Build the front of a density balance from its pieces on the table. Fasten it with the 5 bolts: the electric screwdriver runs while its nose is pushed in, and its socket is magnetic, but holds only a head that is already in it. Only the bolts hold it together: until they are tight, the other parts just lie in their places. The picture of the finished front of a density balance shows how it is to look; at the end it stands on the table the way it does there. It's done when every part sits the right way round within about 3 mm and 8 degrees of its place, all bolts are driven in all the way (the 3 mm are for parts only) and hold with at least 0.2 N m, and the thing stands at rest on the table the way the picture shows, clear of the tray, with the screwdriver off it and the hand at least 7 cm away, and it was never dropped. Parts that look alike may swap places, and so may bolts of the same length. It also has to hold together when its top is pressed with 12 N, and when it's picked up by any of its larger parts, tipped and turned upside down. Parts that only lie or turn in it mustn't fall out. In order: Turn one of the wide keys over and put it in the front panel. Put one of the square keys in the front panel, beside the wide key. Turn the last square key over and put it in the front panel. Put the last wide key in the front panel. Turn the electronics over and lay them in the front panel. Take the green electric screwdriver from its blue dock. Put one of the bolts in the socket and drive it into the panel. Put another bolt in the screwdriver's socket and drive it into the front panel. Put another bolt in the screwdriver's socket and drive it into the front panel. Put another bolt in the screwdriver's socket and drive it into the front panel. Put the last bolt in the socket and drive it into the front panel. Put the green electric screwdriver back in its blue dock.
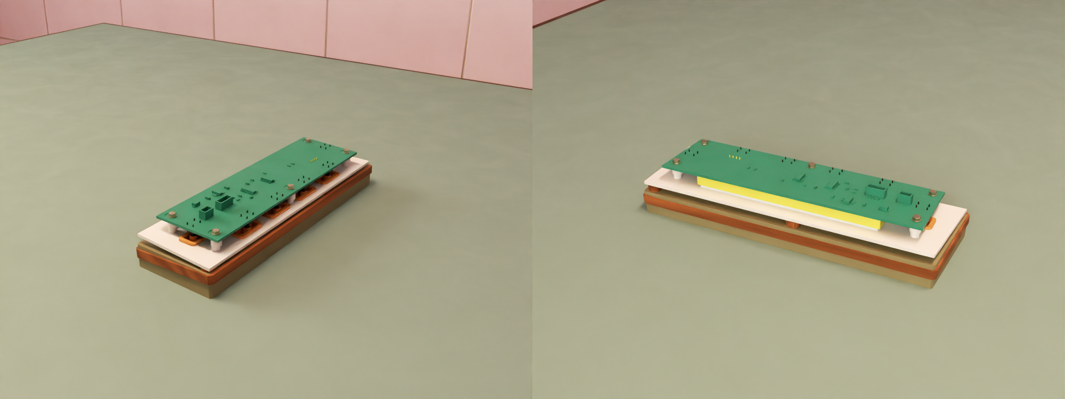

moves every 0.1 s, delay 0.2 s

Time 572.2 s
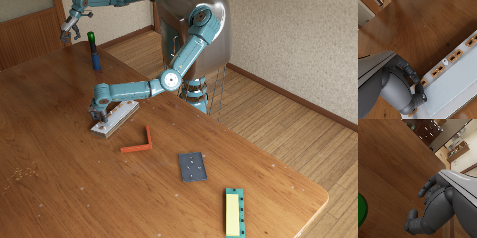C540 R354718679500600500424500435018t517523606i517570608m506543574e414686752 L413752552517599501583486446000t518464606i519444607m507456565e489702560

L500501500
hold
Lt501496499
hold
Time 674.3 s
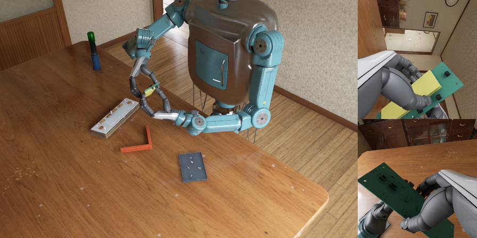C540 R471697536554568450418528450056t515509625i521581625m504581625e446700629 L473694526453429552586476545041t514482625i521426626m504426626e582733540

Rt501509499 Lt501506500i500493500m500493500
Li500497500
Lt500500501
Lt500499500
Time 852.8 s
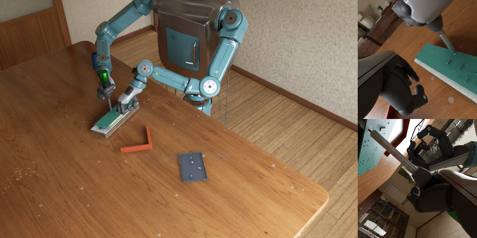C540 R412716554454505412589498454000t535564603i520538567m505537567e404704678 L443741554500600500574500568002t518466606i518441608m506457574e532713563

R500505500m501507491
hold
hold
R501504501
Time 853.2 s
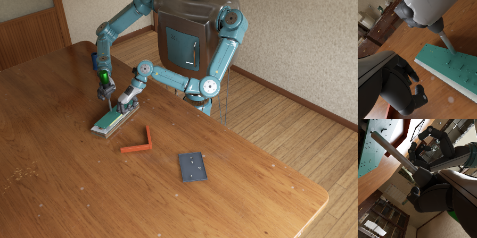C540 R412717554454506412588498453000t535564603i520538567m505537567e404705678 L443740554500600500574500568002t518466606i518441608m506457574e532713563

hold
hold
R500504501
hold
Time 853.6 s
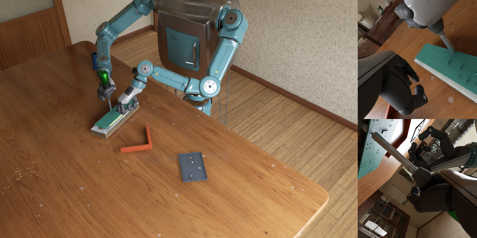C540 R412717554454506412589498454000t535564603i520538567m506537567e404705678 L443741554500600500574500568002t518466606i518441608m506457574e532713563

Rm500508492
R501504500
hold
hold
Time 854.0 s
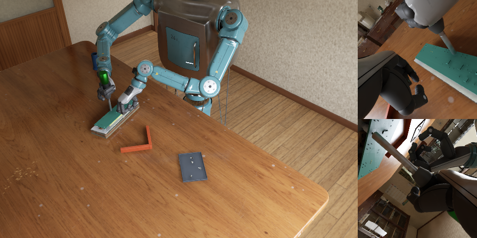C540 R412717554454506412589498454000t535564603i520538567m506537567e404705678 L443741554500600500574500568002t518466606i518441608m506457574e532713563

R500504501
R500505501
hold
Ri501510490
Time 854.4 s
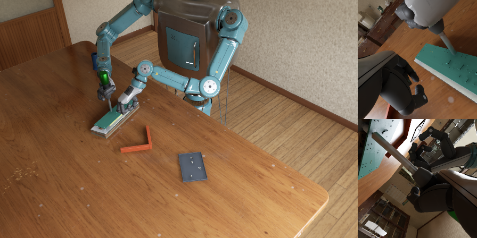C540 R412718553454506412589498454000t535564603i520538568m505537567e404705678 L443741554500600500574500568002t518466606i518441608m506457574e532713563

hold
hold
R501504500
Ri501509489
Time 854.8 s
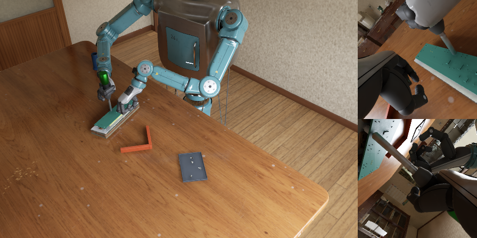C540 R412718554454506412589498454000t535564603i520538568m505538567e405705678 L443741554500600500574500568002t518466606i518441608m506457574e532713563

hold
R500505501
Rm501507491
hold
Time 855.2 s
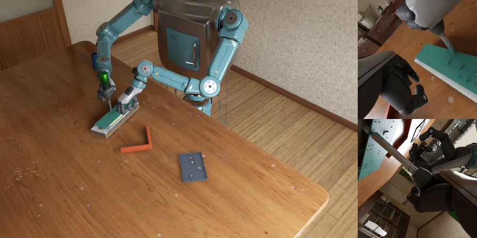C540 R412718553454506412589498454000t535564603i520538568m505538567e405705678 L443741554500600500574500568002t518466606i518441608m506457574e532713563

hold
Ri502509489m500507491
hold
hold
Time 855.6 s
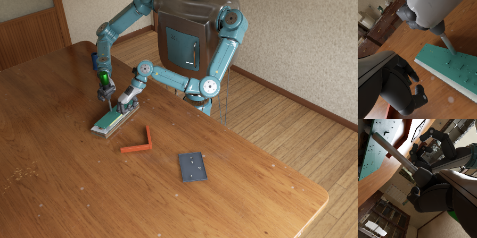C540 R412718554454506412589498454000t535564603i520538568m506537567e405705678 L443740554500600500574500568002t518466606i518441608m506457574e532713563

R500504500
hold
hold
hold
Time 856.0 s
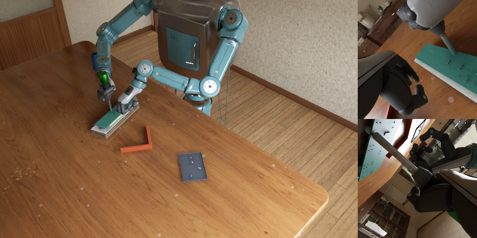C540 R412718554454506412589498454000t535564603i520538568m506537567e405705678 L443740554500600500574500568002t518466606i518441608m506457574e532713563

hold
hold
hold
Ri501509489
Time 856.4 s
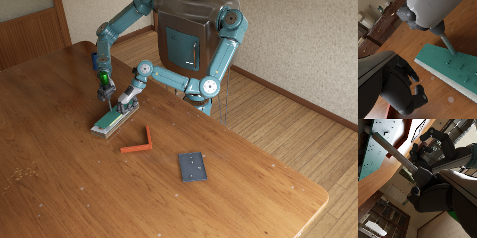C540 R412718553454506412589498454000t535564603i520538568m506537567e405705678 L443740554500600500574500568002t518466606i518441608m506457574e532713563

hold
R501503501
R501502501
R499502500500500499500
R497503500500500497500
R494503500500500494500
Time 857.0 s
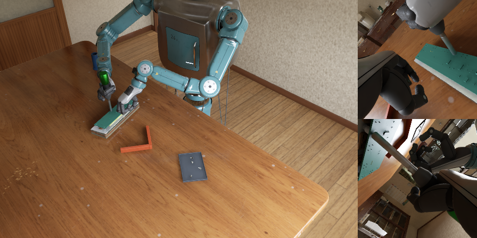C540 R412718554454506412588498453000t535564603i520538568m505537567e405705678 L443740554500600500574500568002t518466606i518441608m506457574e532713563

R492504500500500492500
R491504500500500491500
R491503500501500491500
R490503500501500490500
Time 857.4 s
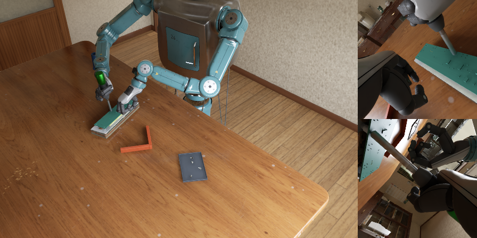C540 R409719553455511412588489453000t535564603i520538568m505537567e405706678 L443740554500600500574500568002t518466606i518441608m506457574e532713563

R490503500500500490500
R491502500500500491500
R493502500501500492500
R494501499501500493500
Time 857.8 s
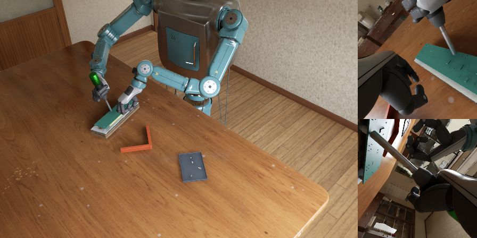C540 R405720553456518412586478453000t535564603i520538568m506537567e406707678 L443741554500600500574500568002t518466606i518441608m506457574e532713563

R495501499501500495500
R497501500501500496500
R499502500
R500502500
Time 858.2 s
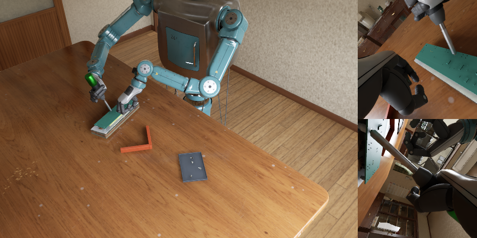C540 R403722553458522412583471453000t535564603i520538568m506537567e407708677 L443740554500600500574500568002t518466606i518441608m506457574e532713563

hold
hold
Ri501509488
hold
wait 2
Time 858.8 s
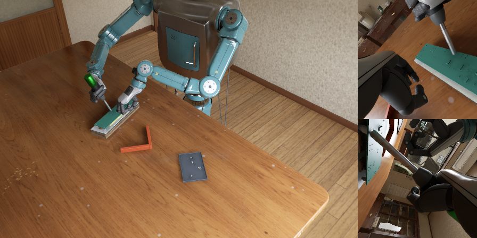C540 R403722553458522412583470453000t535564603i520538568m506537567e407708677 L443741554500600500574500568002t518466606i518441608m506457574e532713563

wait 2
R500499501
Ri501509489
R501497500
R501496500
R500494500
R500493501
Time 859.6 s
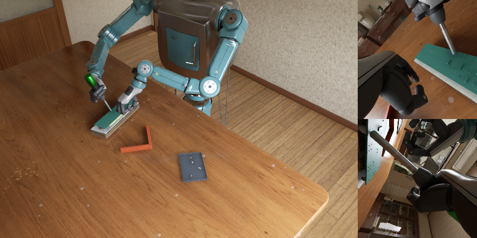C540 R403722553458522412583470453000t535564603i520538567m506537567e407708677 L443741554500600500574500568002t518466606i518441608m506457574e532713563

R500490500
R500488501
R500489501
hold
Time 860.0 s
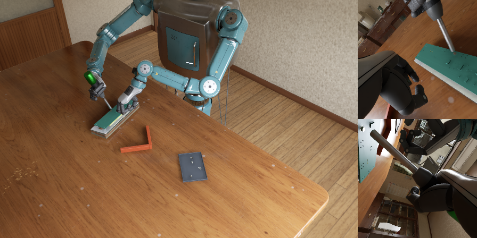C540 R403718553458522412583470453000t535564603i520538567m506537567e405706677 L443741554500600500574500568002t518466606i518441608m506457574e532713563

Ri502509489
hold
hold
hold
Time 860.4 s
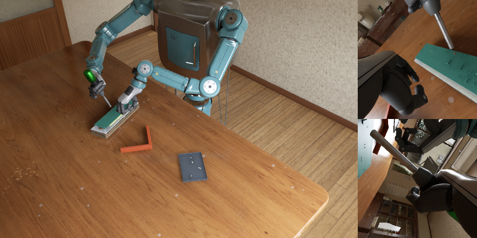C540 R403716553458522412583470453000t535564603i520538567m506537567e404704678 L443741554500600500574500568002t518466606i518441608m506457574e532713563

Rm499508491
hold
Ri501509489
hold
hold
Rm500508492
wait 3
Rm501507491
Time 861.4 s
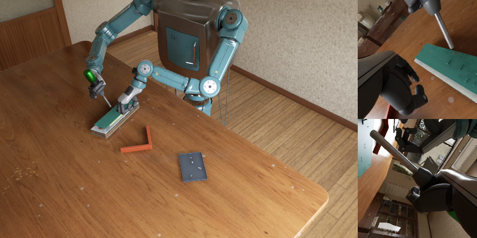C540 R403716553458522412583470453000t535564603i520538567m505537567e404704678 L443741554500600500574500568002t518466606i518441608m506457574e532713563

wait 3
Ri501510490
hold
Rm500508492
hold
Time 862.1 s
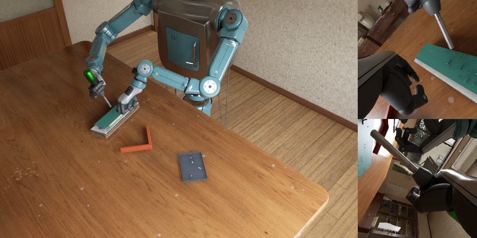C540 R403716553458522412583470453000t535564603i520538568m506537567e404704678 L443741554500600500574500568002t518466606i518441608m506457574e532713563

hold
hold
Ri501509489
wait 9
Rm499507491
hold
hold
hold
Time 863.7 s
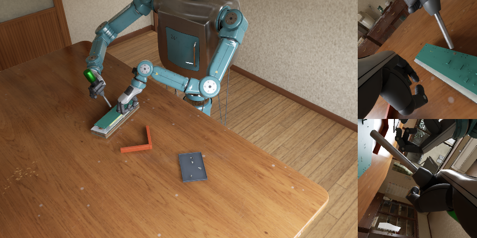C540 R403716553458522412583470453000t535564603i520538568m505538567e404704678 L443741554500600500574500568002t518466606i518441608m506457574e532713563

Rm500507491
hold
hold
Rm501507491
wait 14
Rm500508492
hold
hold
hold
hold
hold
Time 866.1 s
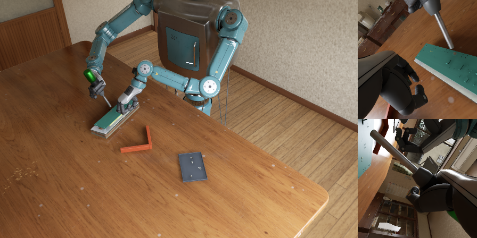C540 R403716553458522412583470453000t535564603i520538568m506537567e404704678 L443741554500600500574500568002t518466606i518441608m506457574e532713563

hold
hold
hold
hold
Ri502509489
hold
Rm499507491
hold
Ri501509489
hold
hold
hold
Rm501507491
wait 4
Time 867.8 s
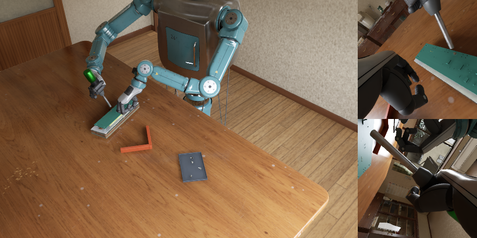C540 R403716553458522412583470453000t535564603i520538567m506537567e404704678 L443741554500600500574500568002t518466606i518441608m506457574e532713563

hold
hold
Rm500508492
Ri501509489
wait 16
Rm499507491
hold
hold
hold
Ri501509489
hold
Rm501508491
hold
hold
hold
hold
hold
hold
hold
hold
hold
Rm500508492
hold
hold
hold
hold
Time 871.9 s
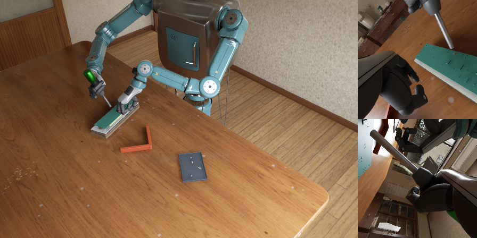C540 R403716553458522412583470453000t535564603i520538567m505537567e404704678 L443741554500600500574500568002t518466606i518441608m506457574e532713563

hold
hold
hold
hold
hold
hold
hold
Rm500507491
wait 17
Rm500508492
hold
hold
hold
Ri502509490
hold
hold
hold
hold
hold
hold
Ri501509489
hold
hold
Rm500507491
hold
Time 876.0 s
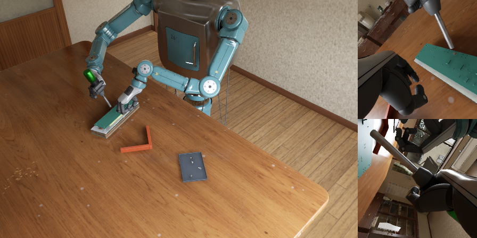C540 R403716553458522412583470453000t535564603i520538568m505537567e404704678 L443741554500600500574500568002t518466606i518441608m506457574e532713563

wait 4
Ri501509489
hold
hold
hold
R501496498500499499500 L503500497500498500500
R504487493499498495500 L512502487500491500500
R507477487497497490500 L521503477500484500500
R510469482496497487500 L528504469500479501500
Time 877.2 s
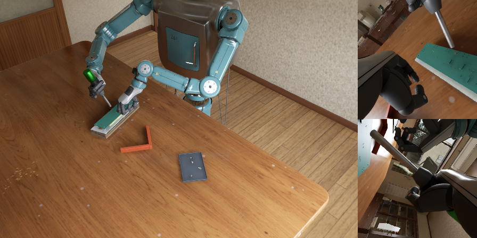C540 R403715552459522412583469454000t535564603i520538568m505537567e404704677 L444741553500600500572500570002t518466606i518441608m506457574e532713563

R511464479495496485500 L532505464500476501500
R511462478495495484500 L535506463500473500500
R511461479495495483500 L535505463499471500500e513502496
R511462479495496484500 L535504464499471500500
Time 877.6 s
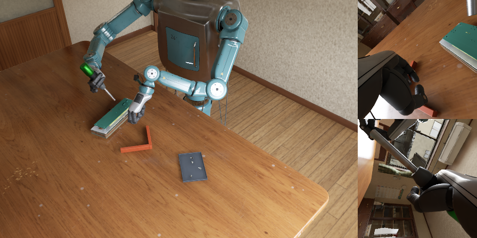C540 R408702544469524408577450461000t535564603i520538567m505537567e403702670 L457743539499600500546500589002t518466606i518441608m506457574e538715562

R511464479495496485500 L535504463499472500500
R510469482495496487500 L536505461499473501500
R508476487496497490500 L537505460498473501500
R504487493498499494500 L537503461497473502500
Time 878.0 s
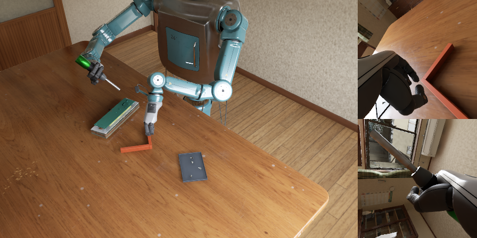C540 R413686535480522405566431470000t535564603i520538567m505537567e404699660 L472745523499600499505501600002t518466606i518441608m506457574e544716561

L536502462497474502500e508496493
L535503464497473503500
L534504465497472504500
L533505465496472505500
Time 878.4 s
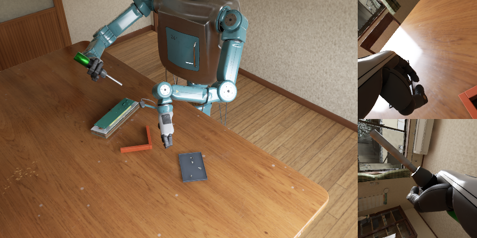C540 R415682532484521404561425473000t535564603i520538567m505537567e406699655 L488746507496600495466504594002t518466606i518441608m506457574e548716559

L534505465495472506500
L535506465495473507500
L534508466496476507500e502492492
Rm501508492 L529508470496479506500
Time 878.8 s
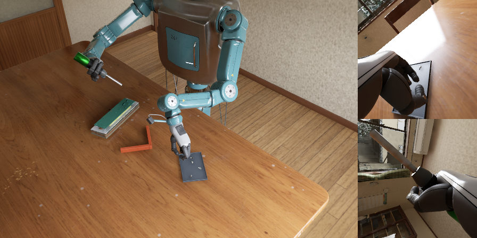C540 R415682532484521404561425473000t535564603i520538567m505537567e406699656 L503748491492599487430504572002t518466606i518441608m506457574e548714558

L523506478496484505500
L511503489498492503500
Rm500508492
hold
